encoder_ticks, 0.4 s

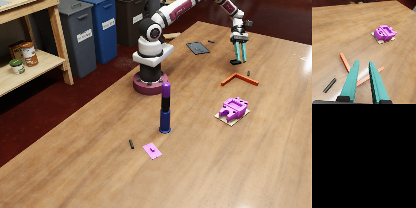R joints -62 60 69 -76 102 -89, 344 291 870, 43 -66 -61, -73 -66 20, 22. Camera 630 -968 1528, -42 68 -61, 85 53 0
1340,2734,2834,1188,3210,1031,22

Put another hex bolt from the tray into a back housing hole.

1267,2691,2843,1304,3111,957,22
